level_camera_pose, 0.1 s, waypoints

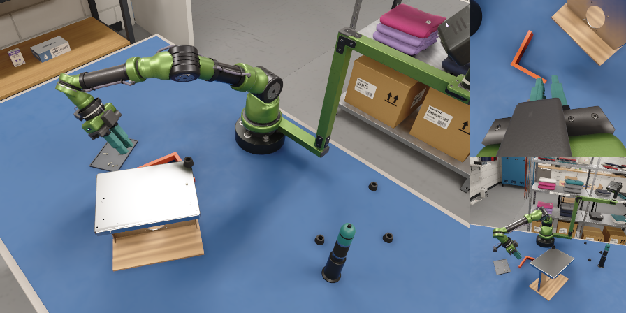R -308 786 785, 52 83 -19, -35 1 -94, 17. Camera 913, 0 72 69, 100 -1 0
R423696446552583481465501406017

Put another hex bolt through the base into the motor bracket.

R412707454533594490470500405017
